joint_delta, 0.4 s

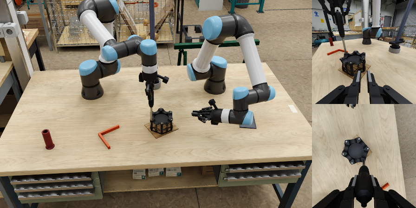R joints 29 7 94 102 90 -47, 465 -39 266, -1 1 -100, 97 -25 -1, 28. L joints -14 27 105 61 46 13, 478 213 131, -49 -84 -24, -86 50 -2, 13. Camera 1720 -78 1168, -79 4 -61, 6 100 -1

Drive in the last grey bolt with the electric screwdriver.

R512524443467501512486 L500500500500500501500
